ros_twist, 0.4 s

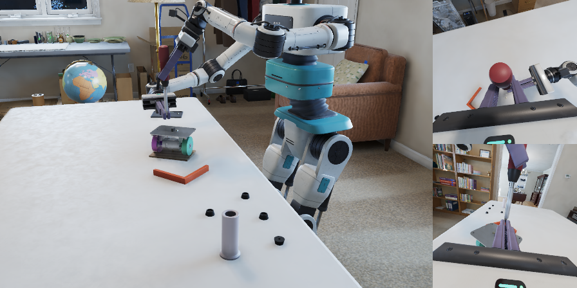R 583 -16 148, 9 99 -13, 100 -9 0, 3. L 592 -10 295, 55 -15 -82, -26 -97 0, 30. Base. Camera 981 1400 572, -36 -87 -34, -92 39 0

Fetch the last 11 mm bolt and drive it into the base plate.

right_twist: {linear: {x: 0.000, y: 0.000, z: 0.000}, angular: {x: 0.00, y: 0.00, z: 0.00}}
right_gripper: {position: 0.004}
left_twist: {linear: {x: -0.001, y: 0.002, z: -0.013}, angular: {x: 0.00, y: 0.00, z: 0.00}}
left_gripper: {position: 0.020}
cmd_vel: {linear: {x: 0.000, y: 0.000}, angular: {z: 0.000}}
